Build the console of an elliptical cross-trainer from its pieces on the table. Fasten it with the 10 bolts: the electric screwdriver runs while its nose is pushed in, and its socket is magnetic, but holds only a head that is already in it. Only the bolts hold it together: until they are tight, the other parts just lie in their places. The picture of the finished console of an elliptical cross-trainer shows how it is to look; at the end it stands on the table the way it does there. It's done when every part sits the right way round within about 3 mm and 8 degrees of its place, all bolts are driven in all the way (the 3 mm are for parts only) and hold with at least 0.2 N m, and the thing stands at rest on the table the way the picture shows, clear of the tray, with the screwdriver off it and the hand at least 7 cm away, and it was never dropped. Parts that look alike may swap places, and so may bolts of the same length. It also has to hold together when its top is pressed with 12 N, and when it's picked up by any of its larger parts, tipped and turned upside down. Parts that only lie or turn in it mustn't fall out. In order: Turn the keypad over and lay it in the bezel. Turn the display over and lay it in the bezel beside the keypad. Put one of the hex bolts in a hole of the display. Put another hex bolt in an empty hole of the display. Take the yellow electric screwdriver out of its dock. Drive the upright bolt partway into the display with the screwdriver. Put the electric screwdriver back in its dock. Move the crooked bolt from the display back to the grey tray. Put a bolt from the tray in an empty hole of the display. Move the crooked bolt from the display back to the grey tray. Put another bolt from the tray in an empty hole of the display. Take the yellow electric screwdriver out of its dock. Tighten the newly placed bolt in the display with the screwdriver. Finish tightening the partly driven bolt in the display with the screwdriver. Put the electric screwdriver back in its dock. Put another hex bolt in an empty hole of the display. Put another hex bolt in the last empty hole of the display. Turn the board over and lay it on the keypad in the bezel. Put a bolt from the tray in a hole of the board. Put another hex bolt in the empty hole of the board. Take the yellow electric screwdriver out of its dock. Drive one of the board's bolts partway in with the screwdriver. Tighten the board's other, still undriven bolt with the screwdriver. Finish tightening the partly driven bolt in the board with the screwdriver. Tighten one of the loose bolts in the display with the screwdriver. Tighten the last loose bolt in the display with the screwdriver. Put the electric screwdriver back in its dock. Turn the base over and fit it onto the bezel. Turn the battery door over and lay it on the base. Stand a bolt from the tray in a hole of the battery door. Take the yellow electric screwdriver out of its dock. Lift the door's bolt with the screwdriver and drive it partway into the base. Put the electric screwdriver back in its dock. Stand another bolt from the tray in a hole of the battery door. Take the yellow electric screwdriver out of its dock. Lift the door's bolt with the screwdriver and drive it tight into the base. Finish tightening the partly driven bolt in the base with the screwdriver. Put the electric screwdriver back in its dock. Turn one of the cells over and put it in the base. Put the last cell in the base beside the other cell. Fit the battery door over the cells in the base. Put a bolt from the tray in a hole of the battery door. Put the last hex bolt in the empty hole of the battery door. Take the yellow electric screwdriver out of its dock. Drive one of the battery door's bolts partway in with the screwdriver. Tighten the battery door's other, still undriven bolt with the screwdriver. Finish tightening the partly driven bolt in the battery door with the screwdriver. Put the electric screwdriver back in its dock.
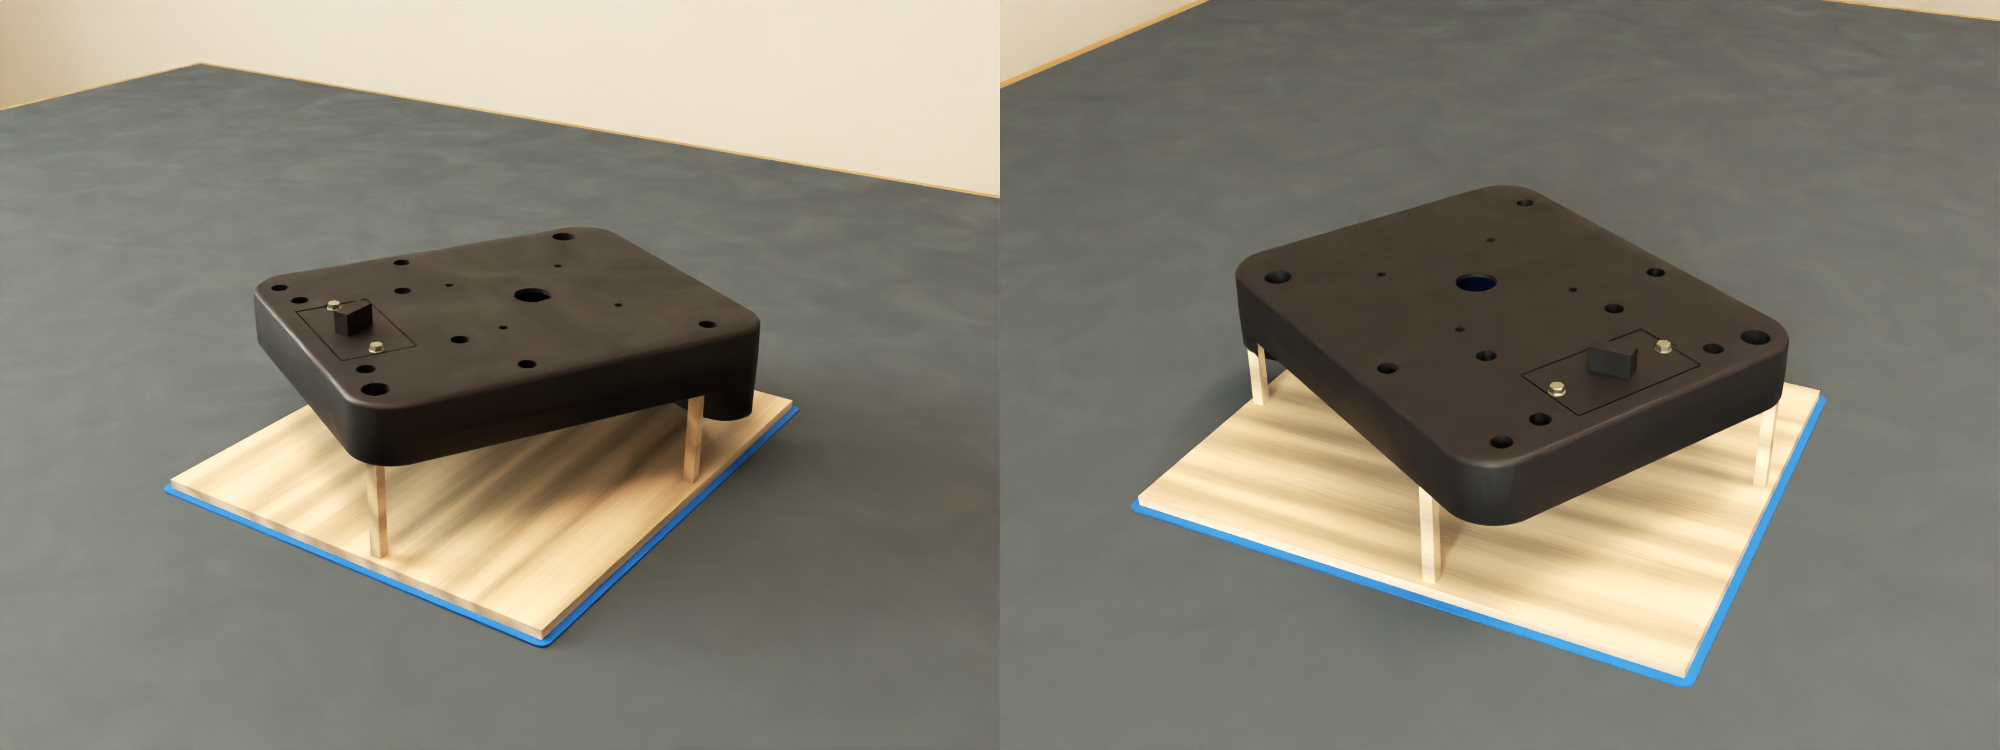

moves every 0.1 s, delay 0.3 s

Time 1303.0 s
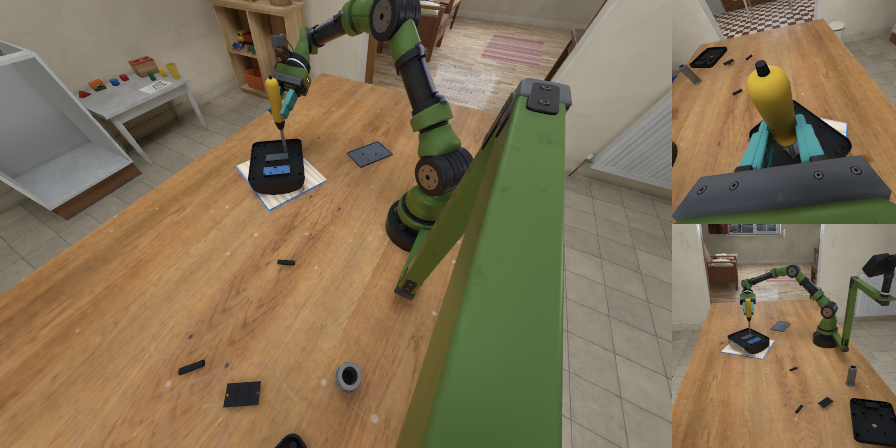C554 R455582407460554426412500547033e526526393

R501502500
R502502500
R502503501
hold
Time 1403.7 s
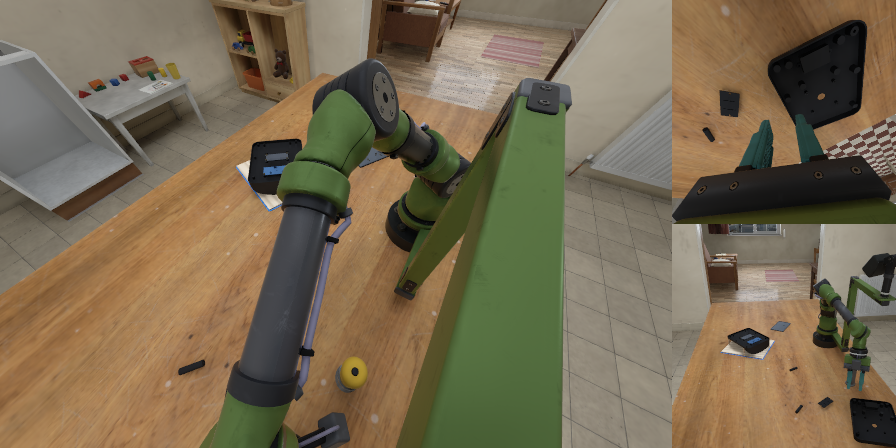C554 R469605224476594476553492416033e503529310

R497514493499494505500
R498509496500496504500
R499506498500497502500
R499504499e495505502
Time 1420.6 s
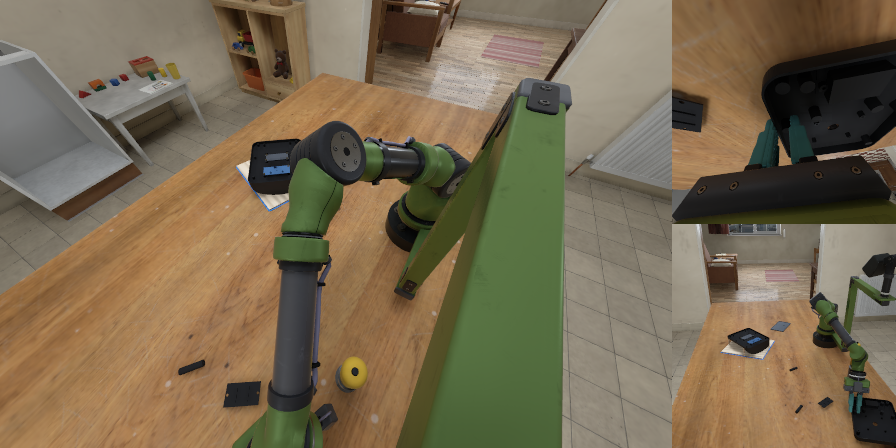C554 R465626218466588468569500427019e495543306

R480483544499511500500
R480485547499511500500
R481486549500511500500e505482533
R484488551500511500500
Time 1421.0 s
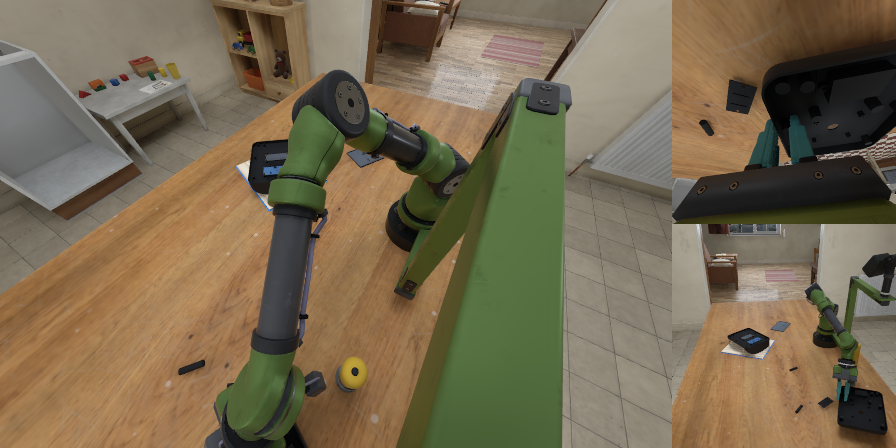C554 R459616233462588472560500420019e496534316

R487490551500511500500
R489490551500512499500
R490489552500512499500
R491489552500512500500
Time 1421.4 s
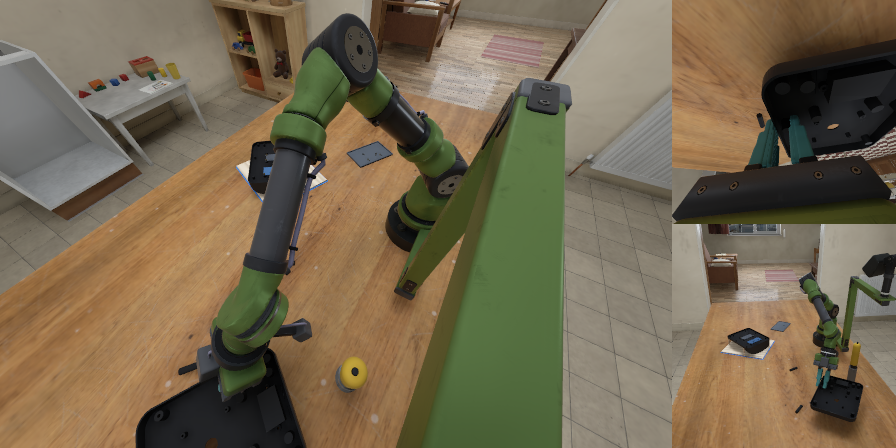C554 R451610255458588478546499411019e499525331

R492489552500513500500e519485525
R495488553500513500500
R498488553500513500500
R498491553499513500500
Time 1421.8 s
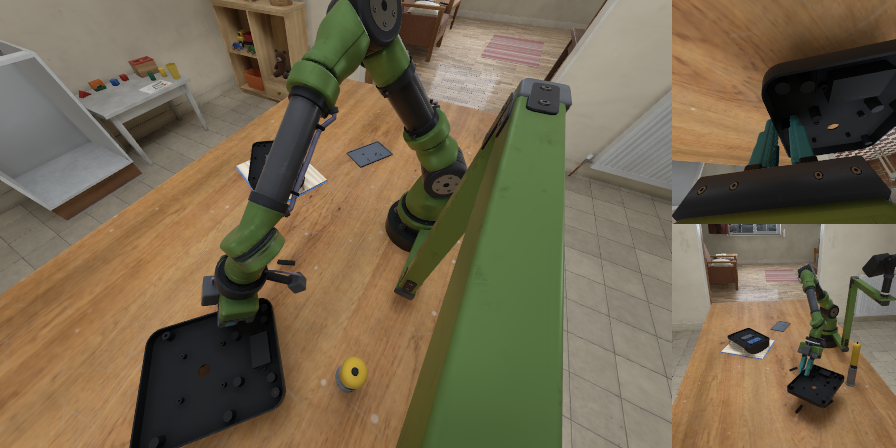C554 R446605281455588487526499403019e508515346

R498493552499514500500
R500494552500514500500
R502494551500514500500e523491510
R503494552500515500500
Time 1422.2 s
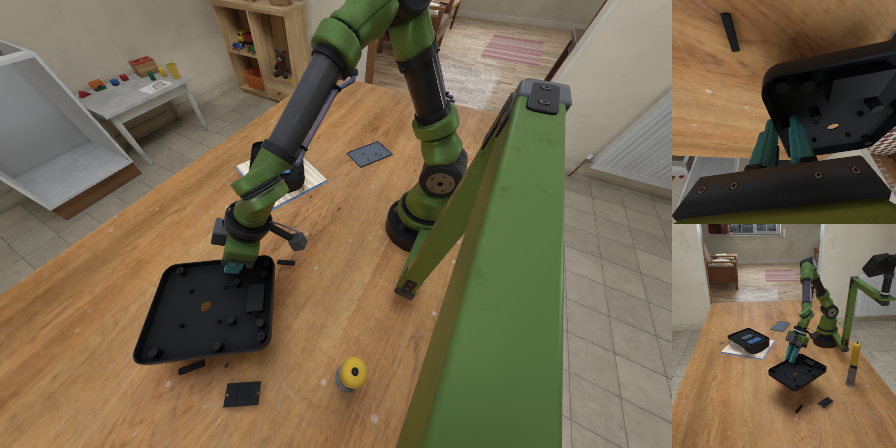C554 R445601302453588494509498400019e517510352

R504493553500516500500
R507494552500516500500
R509497551500516500500
R510498551499516500500
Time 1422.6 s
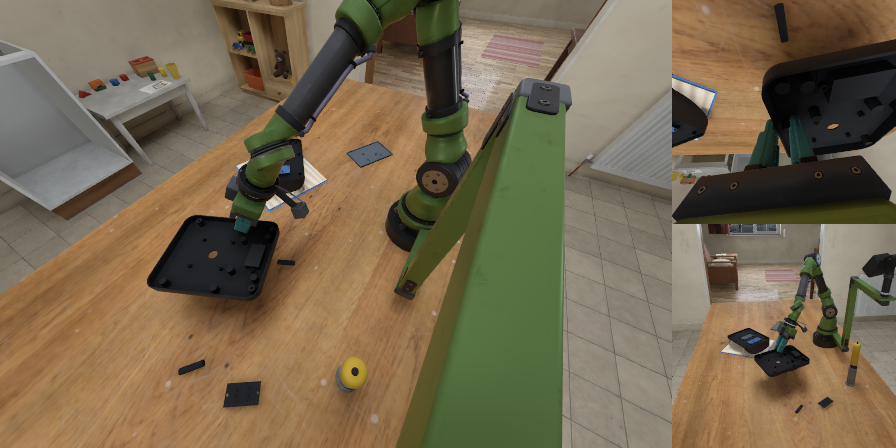C554 R446599325453588505486498401019e528506356

R513500551499516500500
R513501551500517500500e513497500
R514502551500517500500
R516502551500517500500
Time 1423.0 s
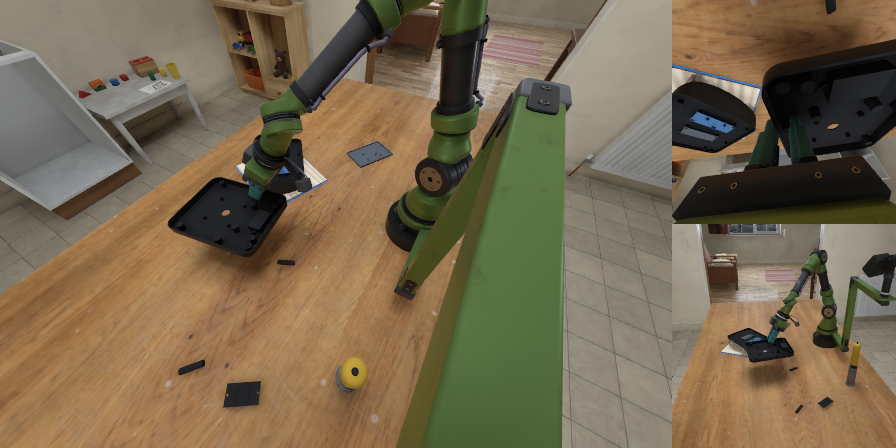C554 R450597348455588515463497407019e537503355

R518502550500517500500
R520504548499518500500
R523506546499518500500
R525508546500517500500
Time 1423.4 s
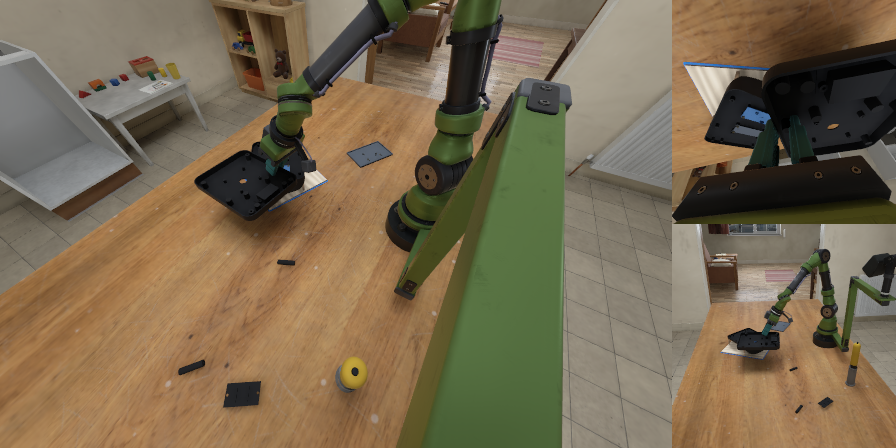C554 R457598370461588526440497420019e542502355

R526509546500516500500
R525511541500516500500
R520514533500513500500
R511518519500507500500e495505518
